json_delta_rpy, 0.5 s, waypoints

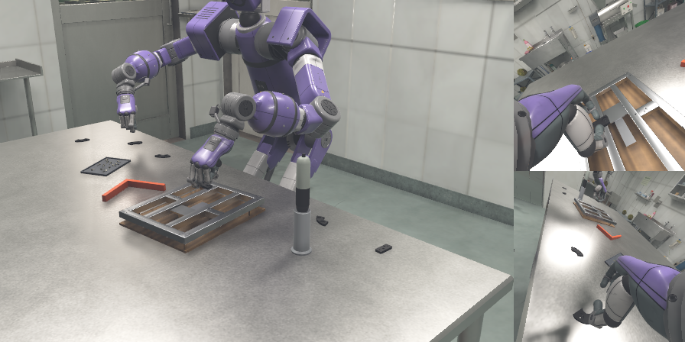R 371 -330 53, -5 7 -100, 65 76 2, 16, tips 17 25 106, 17 68 108, 6 44 74, -10 40 66. L 606 328 95, -4 -13 -99, -100 -8 5, 5, tips 17 -33 106, 18 -61 108, 7 -45 63, -10 -43 56. Base. Camera 1462 1342 636, -67 -65 -35, -69 72 -1

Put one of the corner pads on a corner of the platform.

{"right": {"position": {"x": -9.5, "y": -23.6, "z": -38.4}, "rotation": {"roll": -3.7, "pitch": -3.1, "yaw": 10.8}, "thumb": {"thumb_x": 0.1, "thumb_y": 0.1, "thumb_z": 0.0}, "index": {"index_x": -0.2, "index_y": -0.1, "index_z": -0.2}, "middle": {"middle_x": 0.0, "middle_y": 0.2, "middle_z": 0.1}, "ring": {"ring_x": -0.3, "ring_y": 0.2, "ring_z": -0.1}}, "left": {"position": {"x": 7.6, "y": 26.2, "z": -41.4}, "rotation": {"roll": 9.6, "pitch": -1.8, "yaw": -0.4}, "grip": 0.00, "thumb": {"thumb_x": 0.3, "thumb_y": -5.2, "thumb_z": -3.1}, "index": {"index_x": 1.5, "index_y": 7.4, "index_z": -3.4}, "middle": {"middle_x": 0.0, "middle_y": 1.0, "middle_z": 1.3}, "ring": {"ring_x": 0.0, "ring_y": 0.7, "ring_z": 0.5}}}
